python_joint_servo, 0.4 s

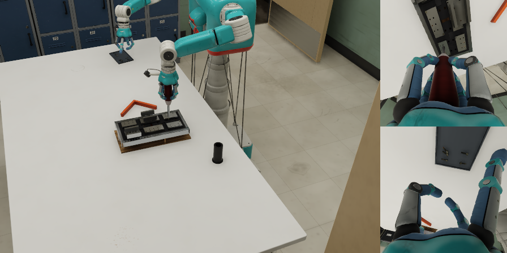R joints 52 46 -52 93 -108 81 72, 497 -201 93, 7 22 -97, -93 38 1, 13, tips 0 -13 111, 94 0 111, 0 13 111, -94 0 111. L joints 91 96 -102 94 -71 73 -51, 415 527 230, 0 -5 -100, 48 -88 4, 26, tips 0 21 122, 20 0 122, 0 -19 122, -19 0 122. Torso joints 455. Base. Camera 754 2011 1233, -22 -76 -61, -96 28 1
right.servo_j([0.909, 0.794, -0.899, 1.616, -1.886, 1.408, 1.252])
right.gripper.move(0.013)
right.move_thumb(0.000, -0.013, 0.111)
right.move_index(0.094, 0.000, 0.111)
right.move_middle(0.000, 0.013, 0.111)
right.move_ring(-0.094, 0.000, 0.111)
left.servo_j([1.591, 1.679, -1.778, 1.647, -1.239, 1.280, -0.882])
left.gripper.move(0.026)
left.move_thumb(0.000, 0.021, 0.122)
left.move_index(0.020, 0.000, 0.122)
left.move_middle(0.000, -0.019, 0.122)
left.move_ring(-0.019, 0.000, 0.122)
torso.move(0.455)
base.move(0.000, 0.000, 0.000)

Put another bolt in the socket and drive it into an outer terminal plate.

right.servo_j([0.934, 0.731, -0.900, 1.381, -1.970, 1.513, 1.855])
right.move_thumb(0.000, -0.014, 0.111)
right.move_index(0.096, 0.000, 0.108)
right.move_ring(-0.096, 0.000, 0.108)
left.servo_j([1.540, 1.664, -1.793, 1.628, -1.283, 1.220, -0.874])
left.gripper.move(0.011)
left.move_thumb(0.002, -0.009, 0.102)
left.move_index(-0.020, 0.008, 0.089)
left.move_middle(0.010, 0.011, 0.102)
left.move_ring(0.009, 0.011, 0.104)
